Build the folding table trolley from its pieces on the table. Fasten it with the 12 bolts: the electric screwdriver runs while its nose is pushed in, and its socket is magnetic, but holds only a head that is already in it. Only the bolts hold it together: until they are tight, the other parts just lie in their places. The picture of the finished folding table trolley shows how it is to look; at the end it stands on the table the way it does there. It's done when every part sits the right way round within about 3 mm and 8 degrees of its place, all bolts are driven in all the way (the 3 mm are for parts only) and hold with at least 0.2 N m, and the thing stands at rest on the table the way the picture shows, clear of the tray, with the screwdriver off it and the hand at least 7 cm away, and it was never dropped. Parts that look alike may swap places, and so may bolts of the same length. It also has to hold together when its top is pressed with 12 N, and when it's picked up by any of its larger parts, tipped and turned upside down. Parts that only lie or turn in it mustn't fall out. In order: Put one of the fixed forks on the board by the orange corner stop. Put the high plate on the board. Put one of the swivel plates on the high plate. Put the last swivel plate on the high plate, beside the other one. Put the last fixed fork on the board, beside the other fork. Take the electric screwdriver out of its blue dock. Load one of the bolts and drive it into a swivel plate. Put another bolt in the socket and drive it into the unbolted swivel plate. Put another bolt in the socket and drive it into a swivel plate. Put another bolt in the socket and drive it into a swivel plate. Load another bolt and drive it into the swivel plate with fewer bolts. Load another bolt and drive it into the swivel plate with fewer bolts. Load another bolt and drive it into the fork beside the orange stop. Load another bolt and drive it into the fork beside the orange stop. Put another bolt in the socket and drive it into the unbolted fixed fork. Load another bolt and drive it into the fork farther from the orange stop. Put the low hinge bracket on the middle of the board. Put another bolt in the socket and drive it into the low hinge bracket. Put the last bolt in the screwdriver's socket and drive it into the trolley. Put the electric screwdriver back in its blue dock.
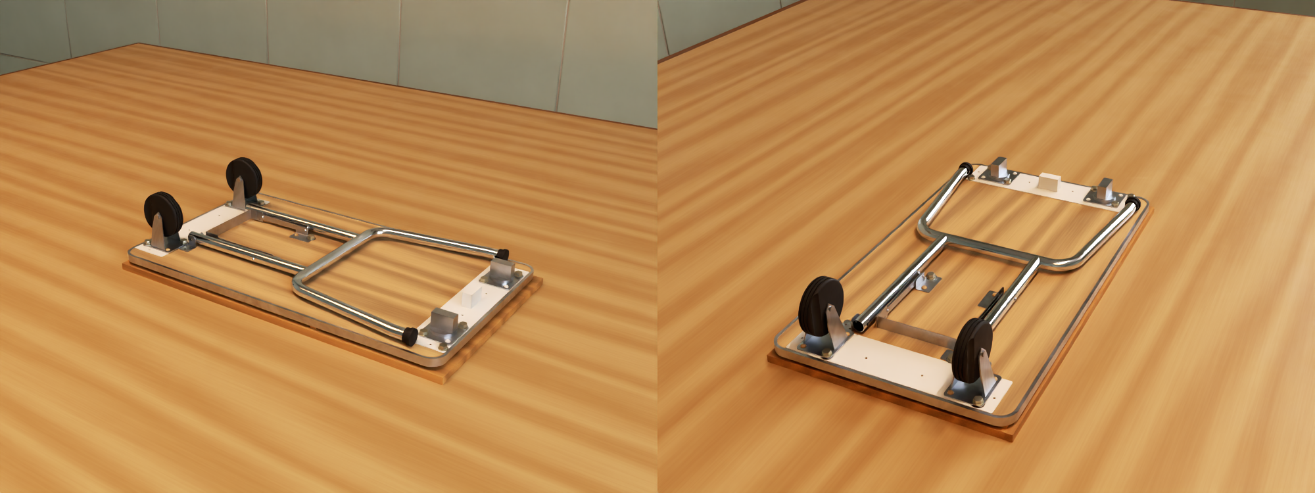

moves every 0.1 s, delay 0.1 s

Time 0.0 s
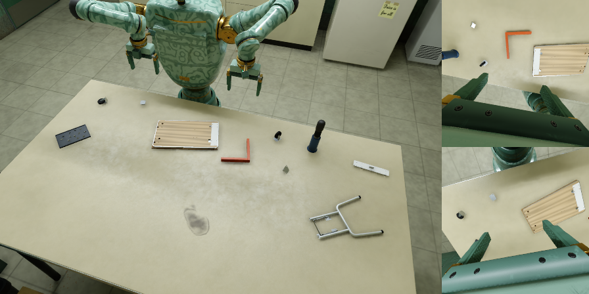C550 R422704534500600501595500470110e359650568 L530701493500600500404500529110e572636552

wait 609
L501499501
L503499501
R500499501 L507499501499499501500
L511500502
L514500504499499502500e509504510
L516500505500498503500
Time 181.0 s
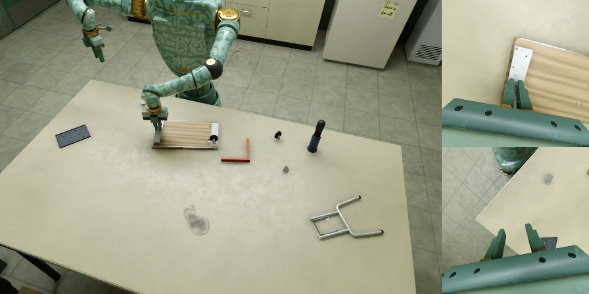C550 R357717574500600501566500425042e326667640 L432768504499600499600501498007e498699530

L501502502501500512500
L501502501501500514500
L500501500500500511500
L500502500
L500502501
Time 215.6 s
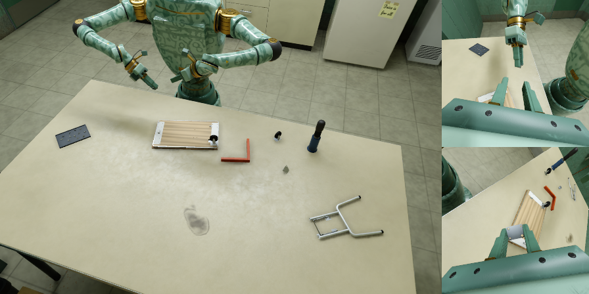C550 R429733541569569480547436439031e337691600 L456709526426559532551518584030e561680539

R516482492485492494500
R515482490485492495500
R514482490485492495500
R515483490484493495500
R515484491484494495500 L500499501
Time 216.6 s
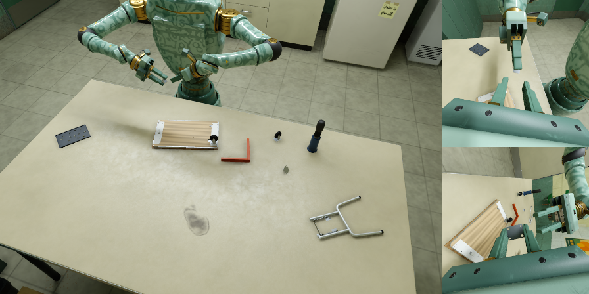C550 R443717531585543471543410491031e342698595 L456709526426559532551518584030e561680539

hold
hold
hold
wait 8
L498501502
L496503503
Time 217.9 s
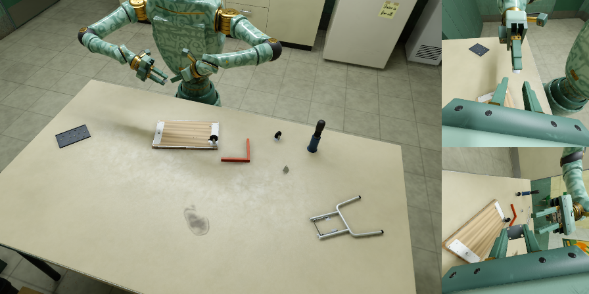C550 R444716531586542471542410493031e343699595 L456709526426559532551518584030e561680539

L493506504500500501500
L490509505501500502500
L487511506
L486512507501500501500
L487511507
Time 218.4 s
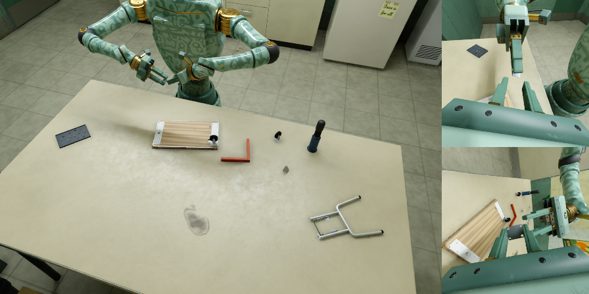C550 R444716531586542471542410493031e343699595 L450714528425557533551518584030e559683538

L488509507500499501500e493502496
L490507505
L493505504
L496503503
L498501502
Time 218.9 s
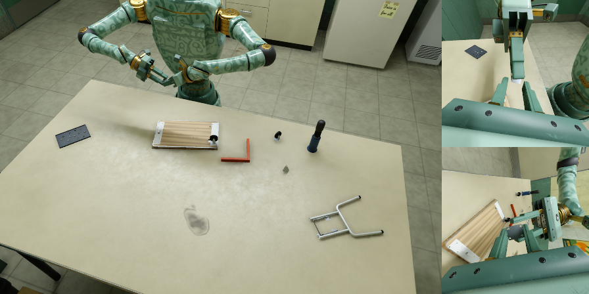C550 R444716531586542471542410493031e343699595 L445718531424556533550518585030e555685536

L499500501
hold
L500500501500500500469
hold
hold
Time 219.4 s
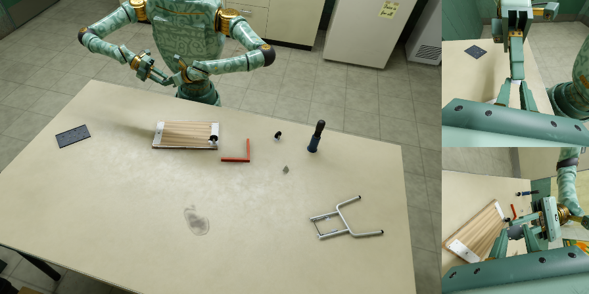C550 R444716531586542471542410493031e343699595 L444718531424556533550518585017e555685535

hold
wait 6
R500499500500500500515
R500499500500500500511
R500500501 L500499500
hold
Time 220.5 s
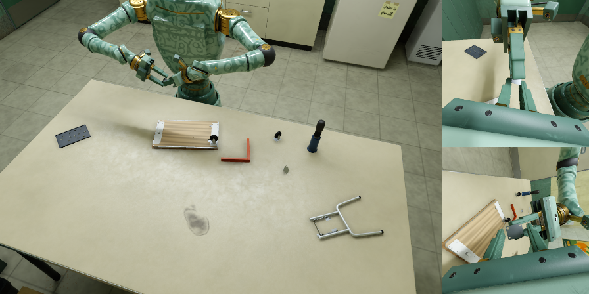C550 R444716531586542471542410493044e343699595 L444718531424556533550518585016e555685535

R499499501
R496497502
R492494504
R486491506
R482489507
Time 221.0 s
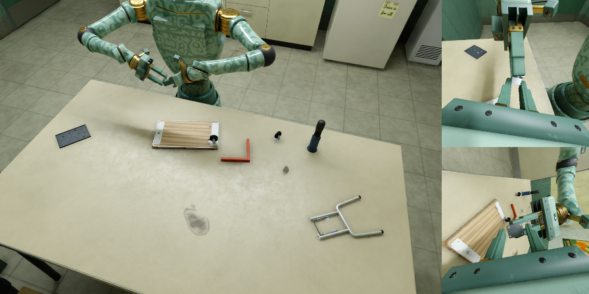C550 R442715531586542471542410493042e341698596 L444718531424556533550518585016e555685535

R480490507
R483491506
R488494505
R493496503
hold
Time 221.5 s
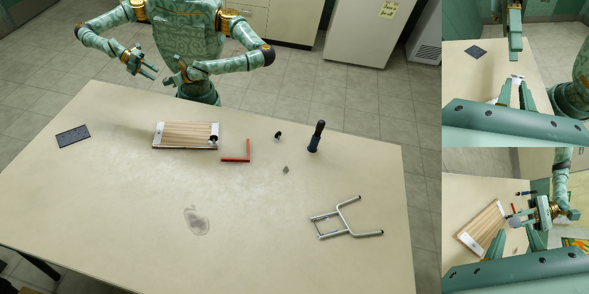C550 R433710534586542471542410493042e336696603 L444718531424556533550518585016e555685535

hold
hold
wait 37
R497499502501500501500 L499501500498500500500
R493499504502501502500 L498502498495500500500
R486499507503502504500 L498504495492500499500
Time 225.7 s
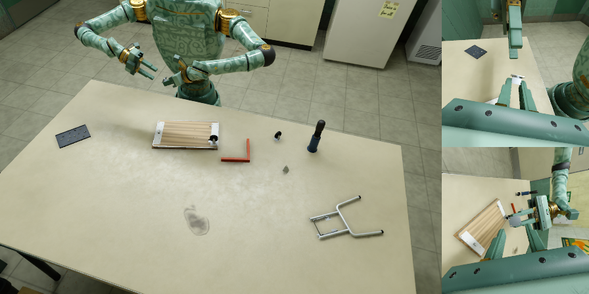C550 R432710535586543472543410492042e336696604 L444719531424556532550519584016e555685535

R480500510505502506500 L497507492488500499500
R473502514508503509500 L496510490485500498500
R468504518510504511500 L496511489482499498500
R466504520511505512500e490478520 L495511489481499498500e495490498
R465503521512505513500 L495510488481500497500
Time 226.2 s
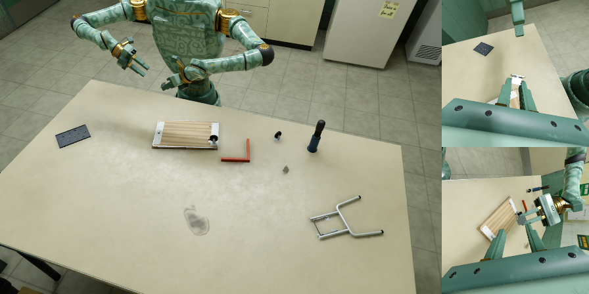C550 R419711541578557473553418480042e331689612 L442723526426564518551537578016e553683534

R466503520512505513500 L496510488482500496500
R465504520512505513500 L497512488482500496500
R466504521511506513500 L496511488482500495500
R466503522510506514500 L496510488482500494500
R466504521510506514500 L496510489482501494500
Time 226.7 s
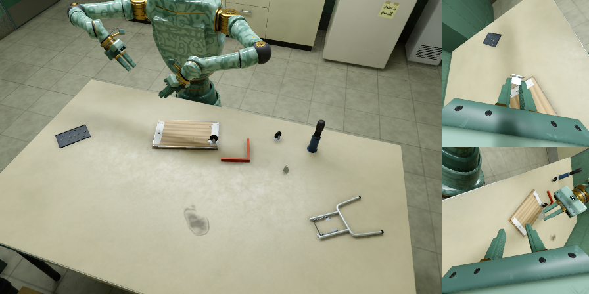C550 R401713551559578479567438458042e327680622 L440730519430572495554557561016e549680532

R466504519510507514500 L496510488483501494500
R466504519510507514500 L496510488483501493500
R465503519509507514500 L496510488483501492500
R464503520508507515500 L496510488483501491500
R464503521508508515500 L497510487484501491500
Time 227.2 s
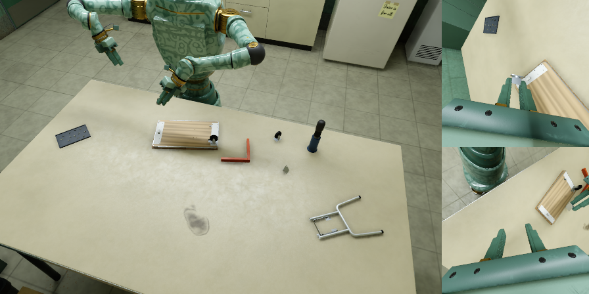C550 R382715562536593488572464441042e326676630 L438736513440575473564566540016e541679530

R464502520508508515500 L498510487484501491500
R464501518507508515500e500492511 L497510488484501490500
R468501517506507513500 L497509488485500489500
R474500516506505511500 L497508488485500489500
R482500511504504508500 L498509488485501488500
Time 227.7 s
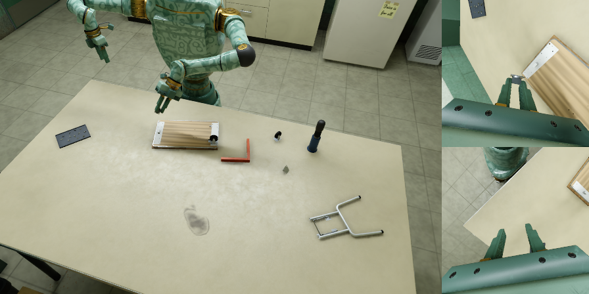C550 R363716572510599497569491428042e325673638 L436741506453574452576562519016e531680527

R488499506503503506500 L498510488486501488500
L498509488487500487500e473499498
R499499501 L498509488487500487500
L497509488487500486500
L497508489488500486500
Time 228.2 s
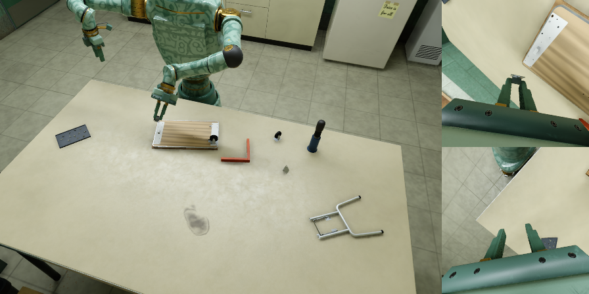C550 R357716575501600501566500425042e325673639 L435747499469568434589545504016e518681526

L497507490488500486500
L497507490488500486500
L496508490489499485500
L497509490490499485500
L498510491491499486500
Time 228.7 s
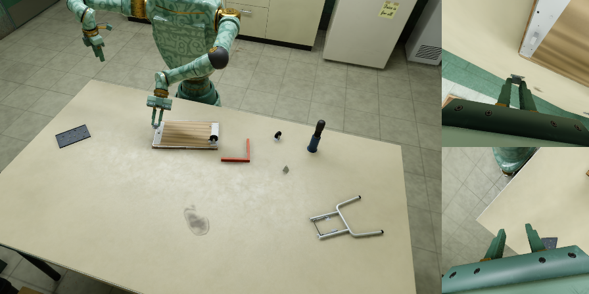C550 R357716575501600501566500425042e325673639 L433751492486558420598519497016e502684528

L498512493493499489500e477509507
L498517496495499492500
L499520498497500495500
L499522499
L500521500499500500500
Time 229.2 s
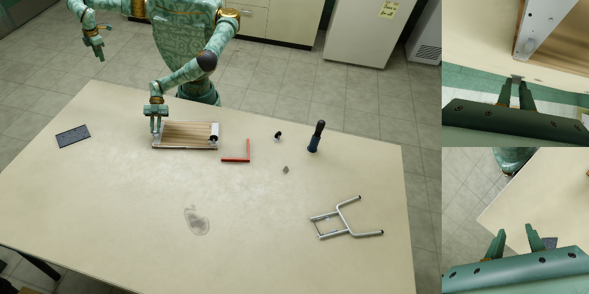C550 R357716575501600501566500425042e325673639 L432759489498550413600500498016e491690531

L500515501
L500510502e500511501
L500504502
hold
hold
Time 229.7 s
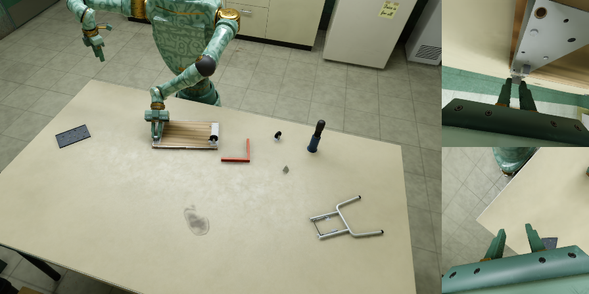C550 R357716575501600501566500425042e325673639 L431767489498549413600500498016e490697532

hold
hold
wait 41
L501500500
L501501500
L501502500
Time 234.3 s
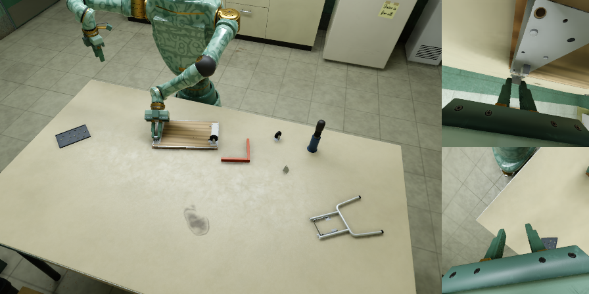C550 R357716575501600501566500425042e325673639 L432767489498549413600500498016e490697532

L500503500
L500504500
L500504500
L501503501
L501502501
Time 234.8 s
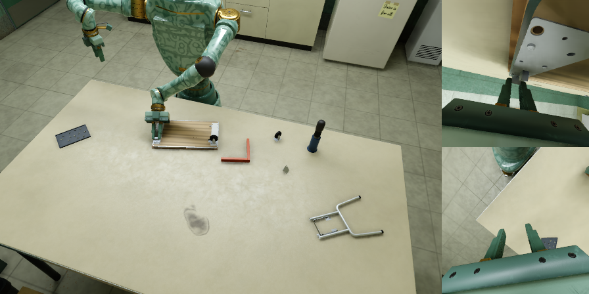C550 R357716575501600501566500425042e325673639 L431769489498549413600500498016e490698533

hold
hold
L500501500500500500500
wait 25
L501501501500500500526
hold
hold
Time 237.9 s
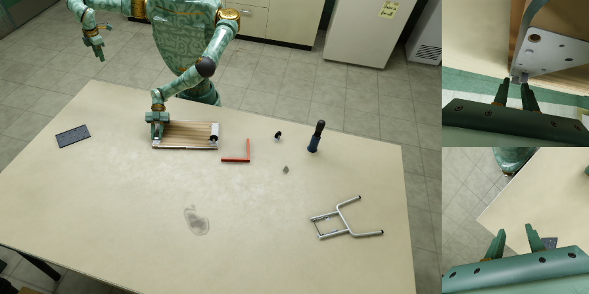C550 R357716575501600501566500425042e325673639 L432770489498549413600500497040e490699533

L500499500
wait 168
L500499501
L500497503
L500493505
L500487507
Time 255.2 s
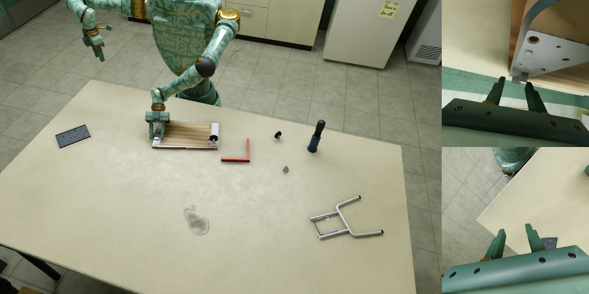C550 R357716575501600501566500425042e325673639 L431769490498549413600500497042e490698533

L500480510
L500473512
L500468511
L500463509
L500461507e504474497
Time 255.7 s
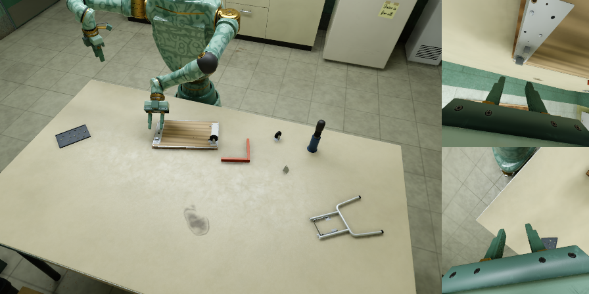C550 R357716575501600501566500425042e325673639 L431756495497549413600500497042e492692531

L501459504
L501461501
L500466500
L500475499
L500483500
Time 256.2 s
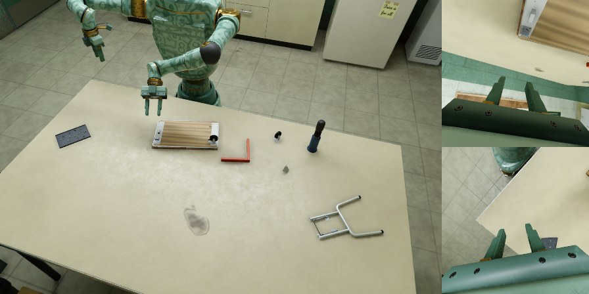C550 R357716575501600501566500425042e325673639 L431736496497549413600500497042e496679529

L501491501
hold
L500499500
hold
hold
R500502500 L501500499
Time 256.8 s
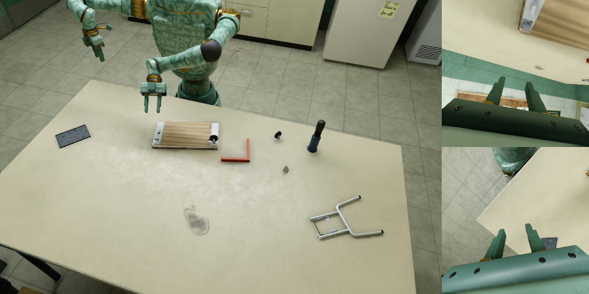C550 R357716575501600501566500425042e325673639 L431733496498549413600500498042e496676529

R500509499e499510497 L501506498501500500500e503511496
R500517499e497523495 L501516499e504526492
R499523498501500500500e496532494 L501525499e503537489
R499526499e496536494 L500527499e502540488
R500528500e496538495 L500528500e500542487
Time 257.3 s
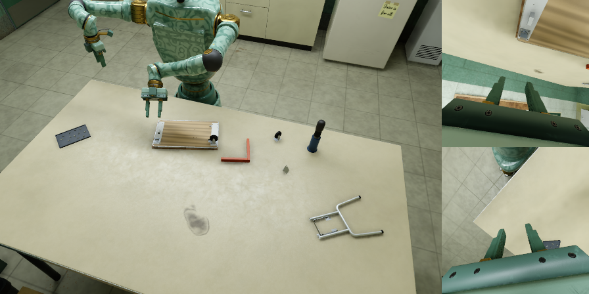C550 R357725574501600502566501425042e324681637 L432741496498550413600500498042e498686526

R501527501e495537496 L500527501e500541487
R501523501e496532497 L500523501e500536487
R501516502e497524498 L501515500e500527489
R501507502499500500500 L501505501499500500500e500517492
hold
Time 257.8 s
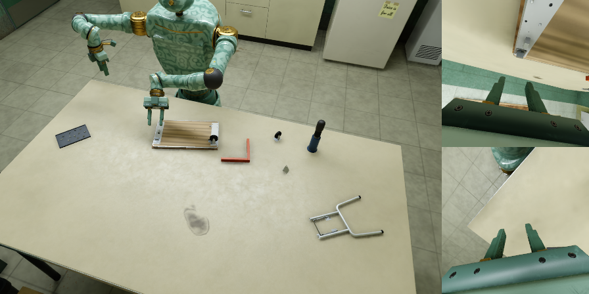C550 R357737574501600502566500425042e322699635 L432753496498550413600500497042e498705521

hold
hold
hold
hold
R500500501
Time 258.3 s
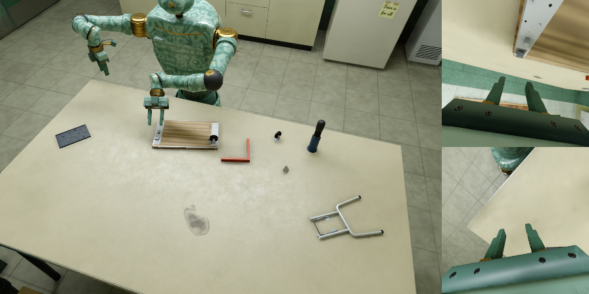C550 R357737575501600501566500425042e322700635 L432753496498549413600500497042e498707520

hold
hold
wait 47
L504499499500499500500
L510499497501498501503
L520501494502497501500
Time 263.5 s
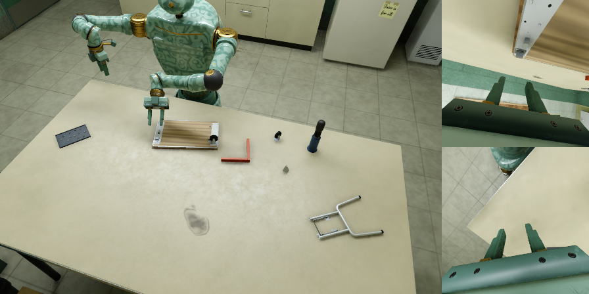C550 R357737575501600501566500425042e322700635 L432753496498549413600500498042e499707520

L529503491503495501495
L537504489503494502500
L544504487504492502500
L547504486505492502500
L547502486505492502500
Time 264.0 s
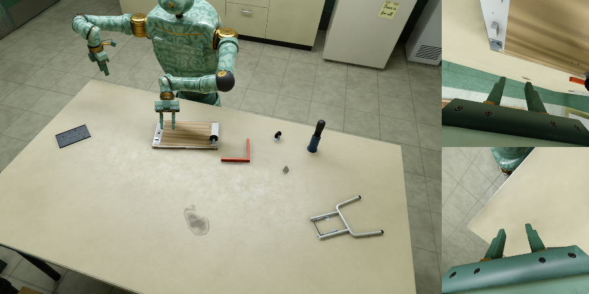C550 R357737575501600501566500425042e322700635 L449755491505554416600503508040e513706518

L548502486504491502500
L548503486504491502503
L548505485505492502500
L548505483505492502496
L547504484504491502500
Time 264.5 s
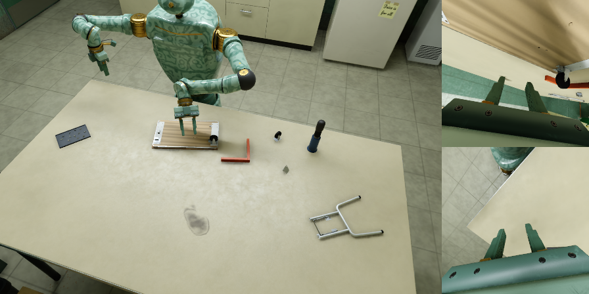C550 R357737575501600501566500425042e322700635 L475757483515562423597506523043e537706521

L547503484503491501500
L548503486503491501500
L550504487504491501500
L548503488504491501500
L547501488503491501500e525495516
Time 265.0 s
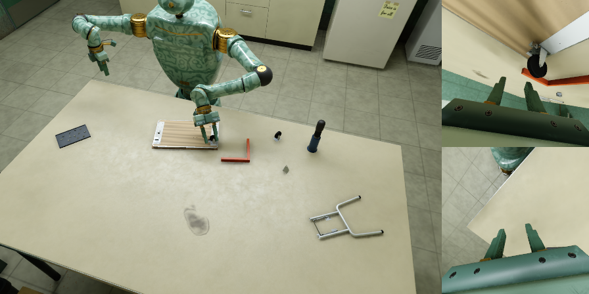C550 R357737575501600501566500425042e322700635 L501759475525568431592506539039e555706529

L547500487503491501500
L545501486503491502500
L546502486503491501500
L548502486503491501500
L549502486503491501500
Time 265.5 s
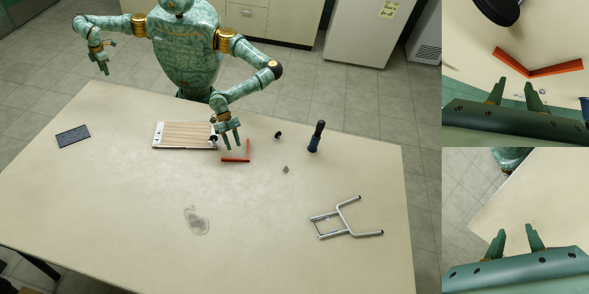C550 R357737575501600501566500425042e322700635 L526760468534572440584506554039e567705538

L550501485502491500500
L549502485502491500500
L549503485502491500500
L549501485502491500500e502497502
L548499486502491500500
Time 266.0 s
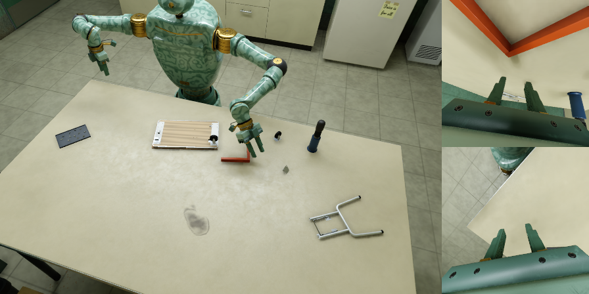C550 R357737575501600501566500425042e322700635 L552762460542576450573503568039e572706543

L543499488502492500500
L536502491502493500500
L526502493501495500500
L516500496500496500500
L507499498
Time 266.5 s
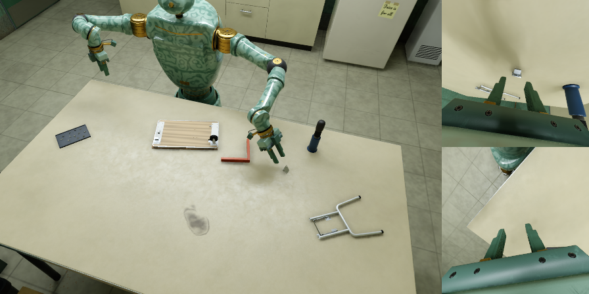C550 R357737575501600501566500425042e322700635 L574763454548578460563501577039e571705542

hold
hold
hold
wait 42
L501500500
L502502500
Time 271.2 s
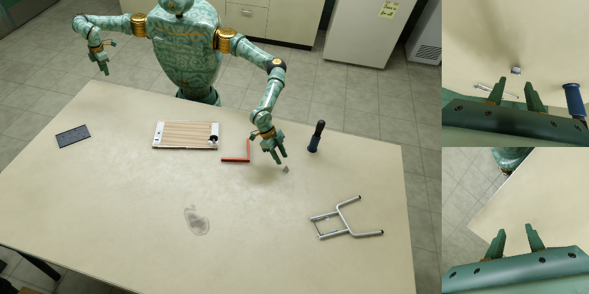C550 R357737575501600501566500425042e322700635 L576763453549578460562501579039e571706541

L503506498
L505510496
L507513494
L509514493
L509515494501501500500
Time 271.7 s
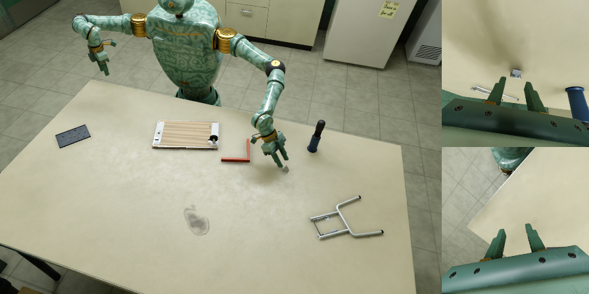C550 R357737575501600501566500425042e322700635 L578767451549578461562501579039e569707540

L507513494
L506510495
L505506497
L504504499
L502503499
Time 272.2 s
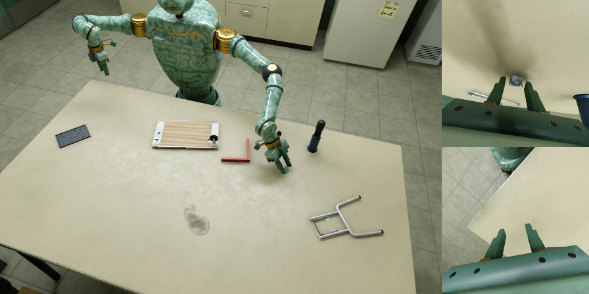C550 R357737575501600501566500425042e322700635 L582773448549578461562500578039e566710537

L501501499
L500500499
hold
hold
L500499501500500500460
